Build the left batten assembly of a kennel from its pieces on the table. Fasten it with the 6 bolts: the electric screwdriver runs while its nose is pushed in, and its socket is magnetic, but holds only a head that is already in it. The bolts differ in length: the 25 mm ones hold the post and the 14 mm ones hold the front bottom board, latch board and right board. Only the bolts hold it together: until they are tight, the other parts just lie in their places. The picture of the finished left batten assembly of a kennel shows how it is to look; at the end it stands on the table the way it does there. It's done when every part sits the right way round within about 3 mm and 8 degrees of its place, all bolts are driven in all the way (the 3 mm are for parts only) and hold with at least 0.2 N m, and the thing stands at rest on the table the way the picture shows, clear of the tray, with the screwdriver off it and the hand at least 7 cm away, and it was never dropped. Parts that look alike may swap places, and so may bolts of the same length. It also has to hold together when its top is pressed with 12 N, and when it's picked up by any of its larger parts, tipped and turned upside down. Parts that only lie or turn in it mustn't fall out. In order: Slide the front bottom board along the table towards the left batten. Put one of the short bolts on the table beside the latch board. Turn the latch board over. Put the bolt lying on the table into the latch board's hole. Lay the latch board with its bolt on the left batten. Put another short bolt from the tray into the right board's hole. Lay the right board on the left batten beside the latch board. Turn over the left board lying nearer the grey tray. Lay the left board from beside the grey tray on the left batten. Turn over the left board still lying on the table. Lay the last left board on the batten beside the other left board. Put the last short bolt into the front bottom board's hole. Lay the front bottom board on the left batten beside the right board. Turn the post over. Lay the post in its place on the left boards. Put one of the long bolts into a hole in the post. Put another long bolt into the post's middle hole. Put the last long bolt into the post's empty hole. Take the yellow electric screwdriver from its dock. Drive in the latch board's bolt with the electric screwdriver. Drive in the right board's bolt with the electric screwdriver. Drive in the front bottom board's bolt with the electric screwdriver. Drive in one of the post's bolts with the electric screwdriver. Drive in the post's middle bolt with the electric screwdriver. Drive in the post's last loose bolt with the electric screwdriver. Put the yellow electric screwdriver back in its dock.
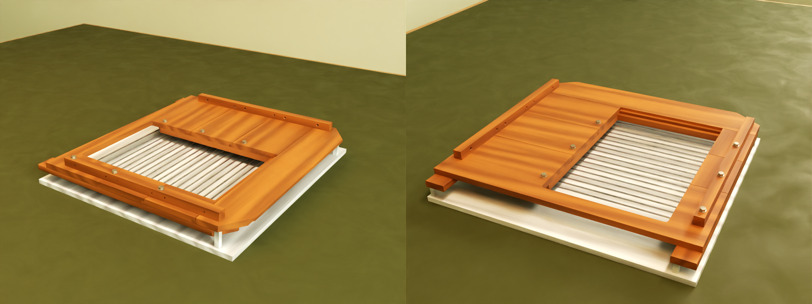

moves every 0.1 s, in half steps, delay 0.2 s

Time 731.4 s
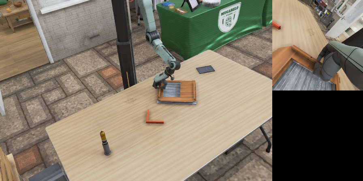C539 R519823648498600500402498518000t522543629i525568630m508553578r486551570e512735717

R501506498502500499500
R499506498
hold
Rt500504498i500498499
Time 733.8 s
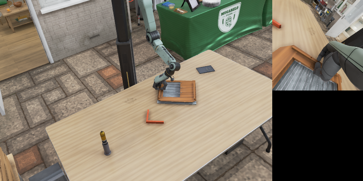C539 R519825647499600501402499519000t522544628i525568630m508554578r486551570e513735715

hold
hold
hold
hold
hold
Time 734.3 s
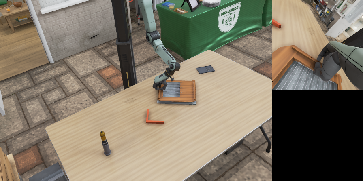C539 R519825647499600501402499519000t522544628i525568630m508554578r486551570e513735715

hold
hold
hold
hold
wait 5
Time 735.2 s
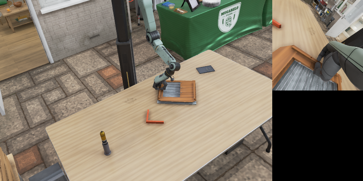C539 R519825647499600501402499519000t522544628i525568630m508554578r486551570e513735715

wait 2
Rt500502500i500499500m500499501r500500501
Rt500500501i500500501m500499504r500499503
Rt500499500i500502500m500499505r500499505
Rt500497500i499503500m500500505r500499504
Rt500495500i499505500m499500504r500499504
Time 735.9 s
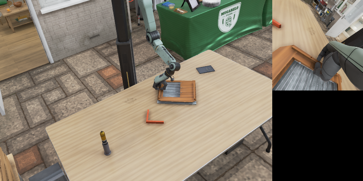C539 R519825648499600501402499519000t522543628i525569630m509553581r486550572e513735715

Rm499500504r500499504
Rm500500504
Ri500501500r500500502
R500498500
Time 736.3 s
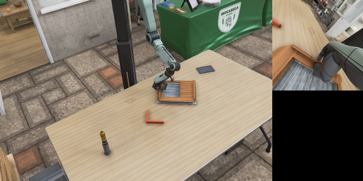C539 R519825648499600501402499519005t522539628i524574630m508552587r486548577e513735715

R500494500r500500501
R500488500t500498500i499503500r500500501
R497476503m500500501
R490464507i500502500
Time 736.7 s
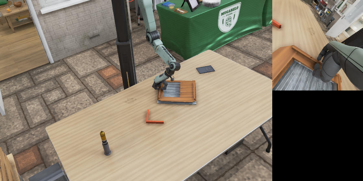C539 R519824647499600501402499519006t522538628i524574630m508553589r486548579e513735715

R472456518500498500500t500498500i500502500
R454450529
R440450539500496500500
R439456542498496501500
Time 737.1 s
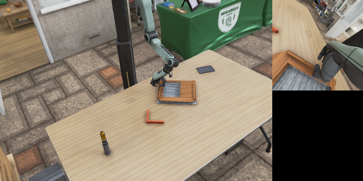C539 R515816650499600501402499518010t522535628i523578630m508553590r486548579e509737721

R451466534
R469478521501498502500
R486492508
hold
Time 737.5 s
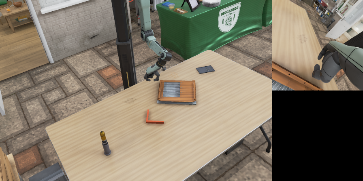C539 R503806658500600500401500515011t522535628i523578630m508553590r486549579e501739735

R500500500
hold
hold
hold
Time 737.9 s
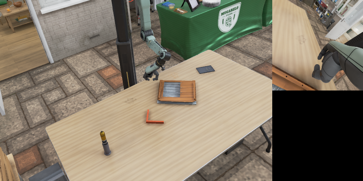C539 R502806658499600500401499515011t522535628i523578630m508553590r486549579e501739737

hold
hold
hold
hold
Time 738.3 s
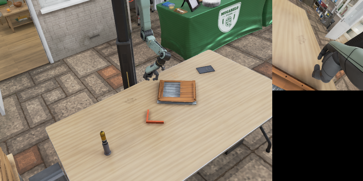C539 R502806658499600500401499515011t522535628i523578630m508553590r486549579e501739737

hold
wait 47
R502500499 B497500504
R507500502500498500500 B490500512
R512500505500494500500 B480500523
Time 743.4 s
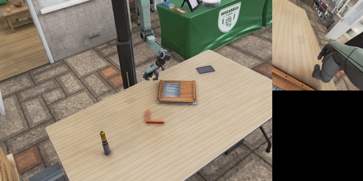C539 R502806658499600500401499515011t522535628i523578630m508553590r486549579e501739737

R517498508499492498500 B471499533
R520498511499492498500 B464499543
R518500512500492500500 B458498549
R517502510500492500500 B453498556
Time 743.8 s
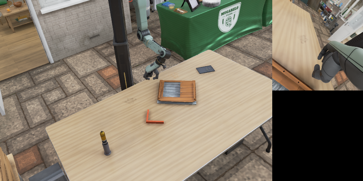C539 R503806662499600500400499502011t522535628i523578630m508553590r486549579e493739739

R515500510499494498500 B449497559
R511500509501496498500 B447497562
R504500505502498499500 B448497560
B450497558
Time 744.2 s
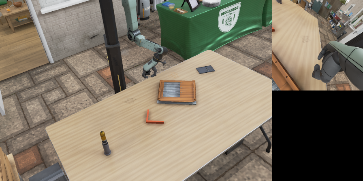C539 R498806670499600499402499480011t522535628i523578630m508553590r486549579e472739742

R501500496 B453497554
R498502492500502500500 B458498548
R495500489500504500500 B464498540
R490500486500506500500 B471499533
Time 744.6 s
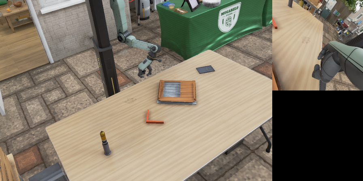C539 R489806673499600500407499462011t522535628i523578630m508553590r486549579e449739739

R489500484500508500500 B480499522
R489502482500508500500 B490499511
R486502481499508502500 B500500503
R487500485499508502500 B509500501
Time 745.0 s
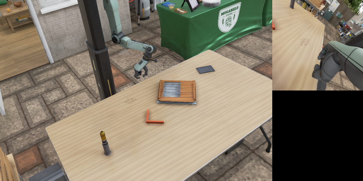C539 R481806670500600500409500459011t522535628i523578630m508553590r486549579e438739735

R493498491 B519500501
R499500496500502500500 B529500501
R502500499 B537500502
B544500502
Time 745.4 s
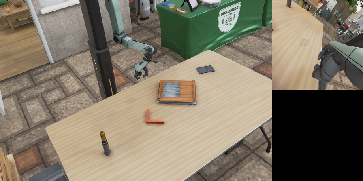C539 R483806670499600500407499463011t522535628i523578630m508553590r486549579e441739736

B551500502
B555500501
B558500501
B559500501
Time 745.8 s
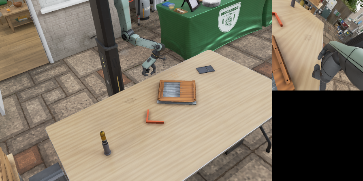C539 R502806679499600500407499463011t522535628i523578630m508553590r486549579e458739745

B558500501
B555500500
R498500499 B551500500
B546500500
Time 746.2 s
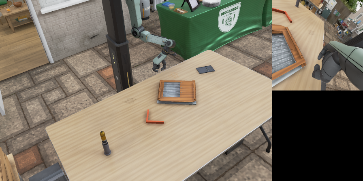C539 R522806690499600500407499463011t522535628i523578630m508553590r486549579e481739757

B540500500
B531500500
B521500500
B512500500
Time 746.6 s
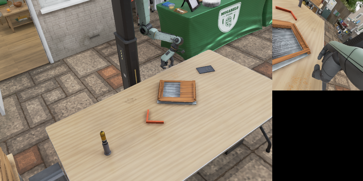C539 R542806701499600500407499463011t522535628i523578630m508553590r486549579e499739767

B507500497
R492500494500502500500 B512500487
R487500489500506500500 B524499474
R487500485500510500500 B536499463
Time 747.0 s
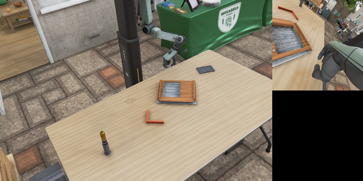C539 R546806703499600500407499463011t522535628i523578630m508553590r486549579e505739770

R488500487498510501500 B545498457
R487500489499508502500 B550498452
R486500494 B549498452
R493500496500502500500 B544498456
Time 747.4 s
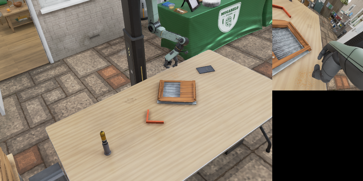C539 R550806700499600500402499481011t522535628i523578630m508553590r486549579e520739773

R500502500500500500500 B536498464
R509500504500496500500 B524499477
R519500509500492500500 B511499491
R522500513500490500500
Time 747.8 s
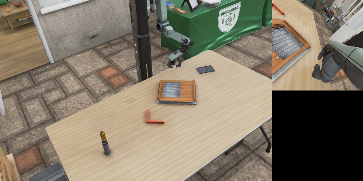C539 R557806699499600500400499495011t522535628i523578630m508553590r486549579e539739775

R515498510499490498500
R508498506
R507500502
hold
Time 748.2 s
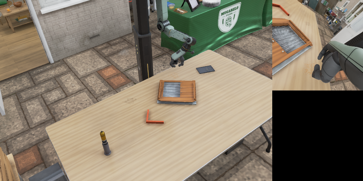C539 R562806702499600499401499488011t522535628i523578630m508553590r486549579e541739777

hold
R500500500
R499500502
hold
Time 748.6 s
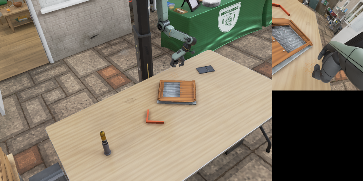C539 R563806702499600499401499489011t522535628i523578630m508553590r486549579e541739777

R502500499 B500500500
hold
hold
hold
